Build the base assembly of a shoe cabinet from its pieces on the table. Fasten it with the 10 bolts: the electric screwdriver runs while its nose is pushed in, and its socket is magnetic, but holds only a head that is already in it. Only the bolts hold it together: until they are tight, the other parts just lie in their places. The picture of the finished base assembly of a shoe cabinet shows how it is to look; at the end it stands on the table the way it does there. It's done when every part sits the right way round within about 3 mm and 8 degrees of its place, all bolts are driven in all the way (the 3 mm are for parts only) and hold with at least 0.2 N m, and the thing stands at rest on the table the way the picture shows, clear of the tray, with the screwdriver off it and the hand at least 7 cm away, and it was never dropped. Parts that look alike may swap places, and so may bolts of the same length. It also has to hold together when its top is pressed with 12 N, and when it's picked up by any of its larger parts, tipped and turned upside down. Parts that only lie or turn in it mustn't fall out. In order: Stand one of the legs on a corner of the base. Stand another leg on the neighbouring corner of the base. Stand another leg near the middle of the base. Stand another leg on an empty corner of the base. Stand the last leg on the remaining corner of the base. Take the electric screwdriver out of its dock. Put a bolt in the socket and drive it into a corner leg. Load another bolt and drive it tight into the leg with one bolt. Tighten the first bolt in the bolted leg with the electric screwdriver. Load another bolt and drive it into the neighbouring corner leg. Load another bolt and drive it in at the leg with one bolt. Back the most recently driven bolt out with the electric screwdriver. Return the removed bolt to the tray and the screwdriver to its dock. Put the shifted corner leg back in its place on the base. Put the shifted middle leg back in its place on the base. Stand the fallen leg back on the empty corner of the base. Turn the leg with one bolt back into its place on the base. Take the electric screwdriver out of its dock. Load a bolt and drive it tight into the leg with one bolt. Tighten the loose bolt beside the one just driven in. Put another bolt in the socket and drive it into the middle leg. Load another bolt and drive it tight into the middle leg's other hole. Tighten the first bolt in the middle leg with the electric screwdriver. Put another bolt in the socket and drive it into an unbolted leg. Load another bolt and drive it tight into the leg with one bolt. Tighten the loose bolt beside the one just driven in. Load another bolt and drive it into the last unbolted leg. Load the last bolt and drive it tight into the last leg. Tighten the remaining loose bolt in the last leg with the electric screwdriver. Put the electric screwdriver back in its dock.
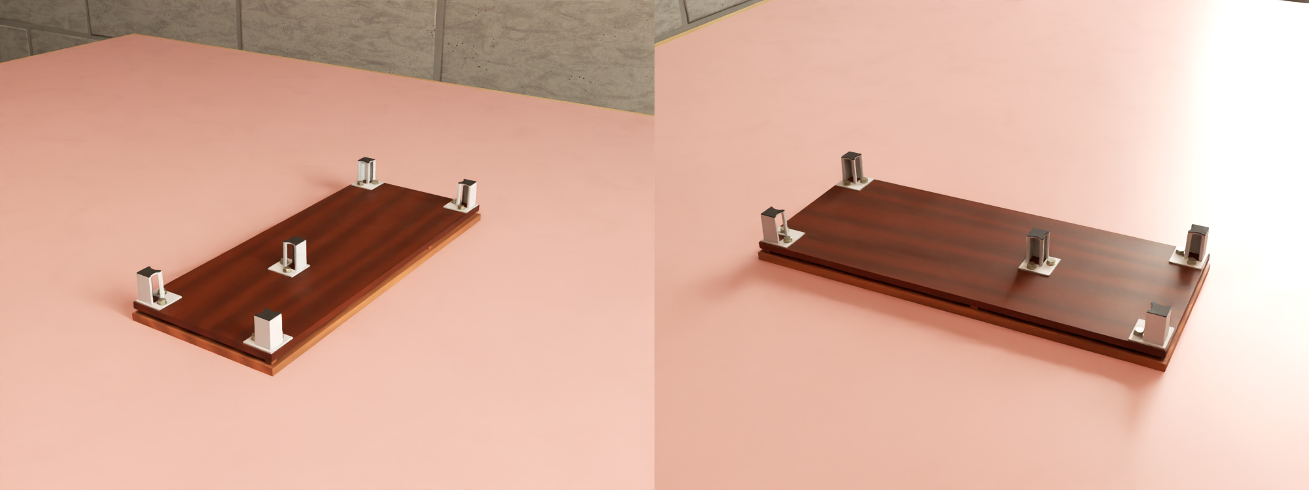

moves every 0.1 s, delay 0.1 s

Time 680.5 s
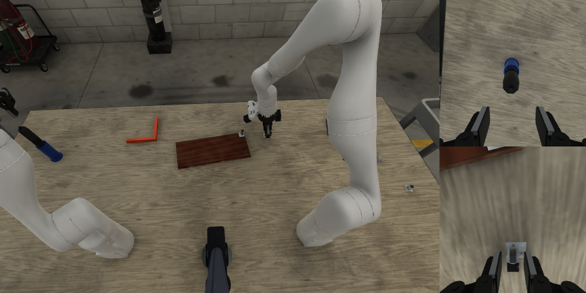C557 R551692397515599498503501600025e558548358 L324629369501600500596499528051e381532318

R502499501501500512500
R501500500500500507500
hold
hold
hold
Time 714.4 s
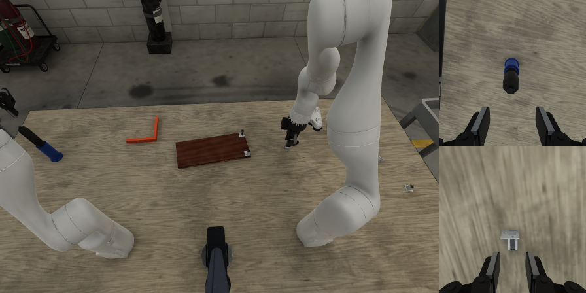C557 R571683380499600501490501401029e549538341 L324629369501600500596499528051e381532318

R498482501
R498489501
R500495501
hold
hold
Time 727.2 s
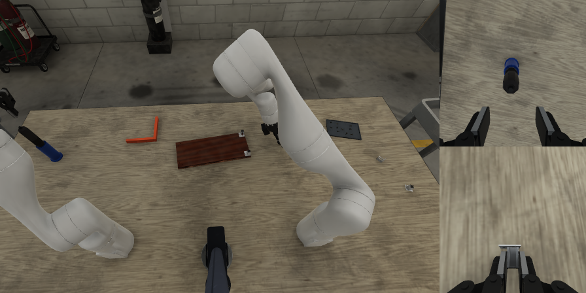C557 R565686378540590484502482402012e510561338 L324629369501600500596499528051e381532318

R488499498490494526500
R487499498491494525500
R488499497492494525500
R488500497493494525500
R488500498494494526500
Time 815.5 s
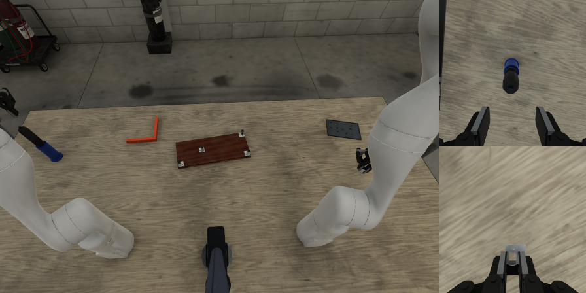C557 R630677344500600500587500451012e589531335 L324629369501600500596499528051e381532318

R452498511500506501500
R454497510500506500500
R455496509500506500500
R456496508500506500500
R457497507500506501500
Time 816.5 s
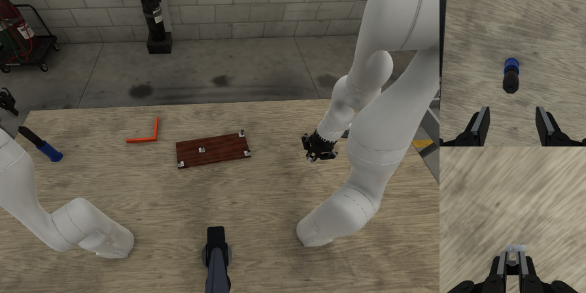C557 R583673354500600500574500433012e558527320 L324629369501600500596499528051e381532318

R455499510500506501500
R453500511500506501500
R450501511500507501500
R449502511500507501500
R448503512501507501500e465512494
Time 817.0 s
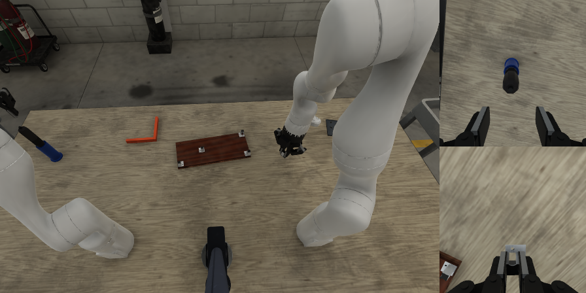C557 R555673361500600500564500423012e541531315 L324629369501600500596499528051e381532318

R446504512500507501500
R446505513500507500500
R446505513500507500500
R447505511500507501500
R448504511500508501500
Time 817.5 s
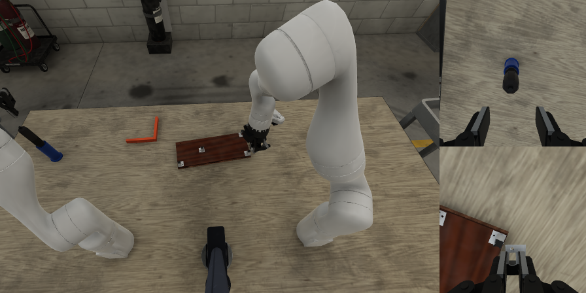C557 R529675367500600500554500416012e524538313 L324629369501600500596499528051e381532318

R449505511500508501500
R447505511500507501500
R446505511500507501500
R446505511500507501500e470526497
R448506511500507500500
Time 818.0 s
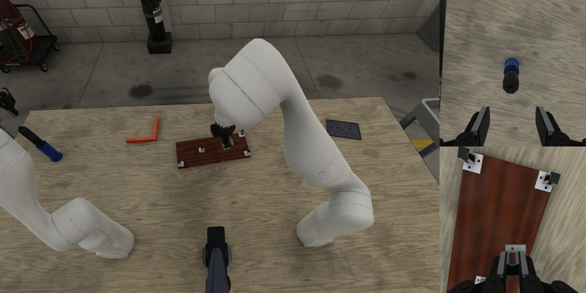C557 R498678373499600500541501409012e505552310 L324629369501600500596499528051e381532318

R448505512500507500500
R447504513500507501500
R448504513500507501500
R449504513500508501500
R449505512500507501500
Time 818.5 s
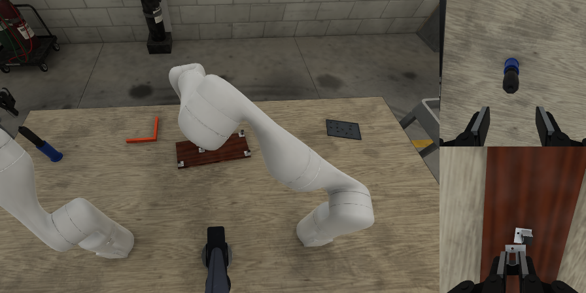C557 R470680380500600501528501404012e493567312 L324629369501600500596499528051e381532318

R454506511500506501500
R464507508500505500500
R475506506500504501500
R486506503
R494504503
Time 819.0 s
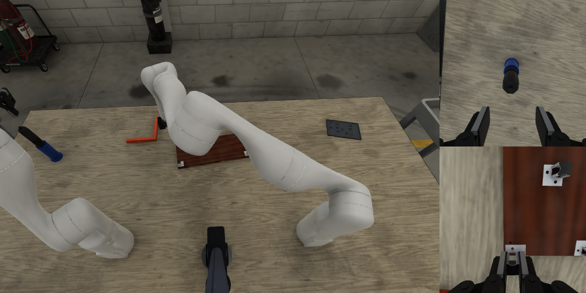C557 R453683383500600500520500402012e488578317 L324629369501600500596499528051e381532318

hold
hold
hold
hold
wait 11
R500502500e497505498
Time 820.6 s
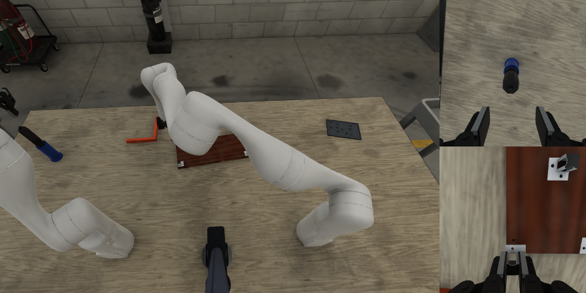C557 R453684384499600500520501402012e487579318 L324629369501600500596499528051e381532318

R500504500500501499500
R500508499
R500510500
R501510500
R501508500500501501500
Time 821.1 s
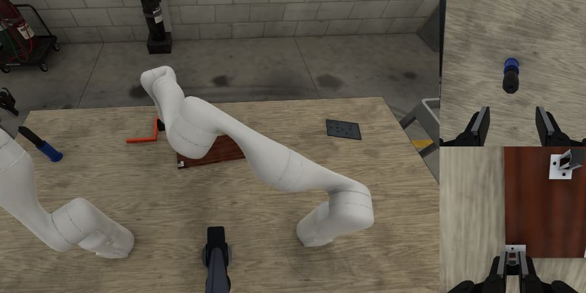C557 R453688383500600500519500402012e485582318 L324629369501600500596499528051e381532318

R500503500
hold
hold
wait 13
R500500499500499499500
R499501499
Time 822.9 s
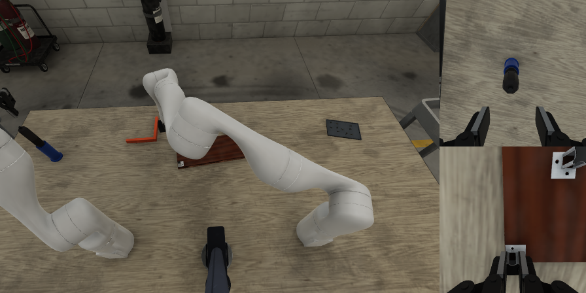C557 R453689383499600500518501402012e486582318 L324629369501600500596499528051e381532318

hold
R500502500
hold
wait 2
R501501500500500500514
R501501500500500500512
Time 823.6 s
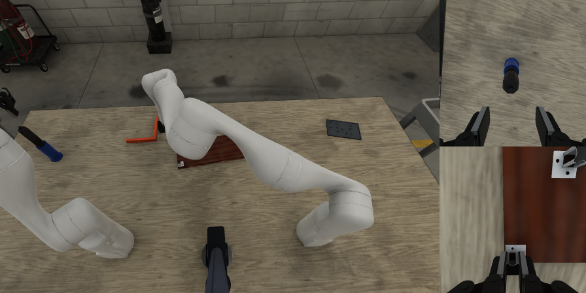C557 R453689383500600500519500402012e485582318 L324629369501600500596499528051e381532318

hold
R500501500
hold
hold
hold
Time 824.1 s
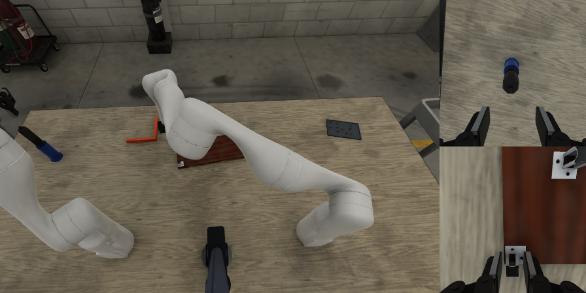C557 R453690383500600500519500402024e485582318 L324629369501600500596499528051e381532318

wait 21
R500499500
R500497500
R500493500
R501488500
R504483500500500500485
R513481500
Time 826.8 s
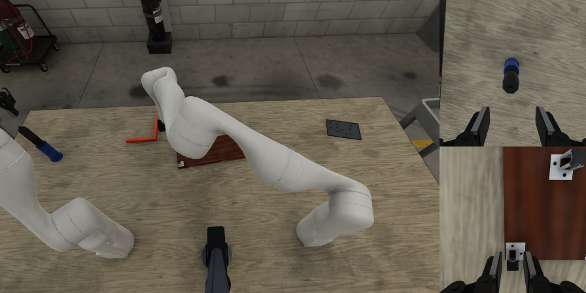C557 R453686383500600501519501402024e487579317 L324629369501600500596499528051e381532318

R523482502
R535488505
R544492507
R551495508e515478502
R554495507
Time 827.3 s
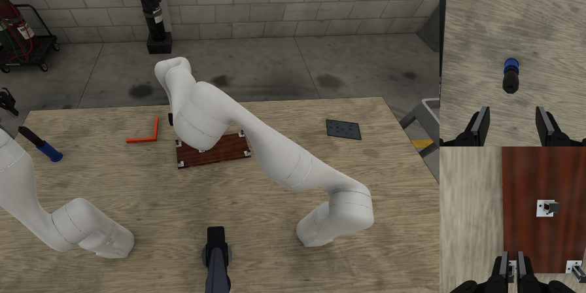C557 R467679385499600501519501402008e492570316 L324629369501600500596499528051e381532318

R556496506
R556495507
R556496507e518482509
R556495506
R557495506
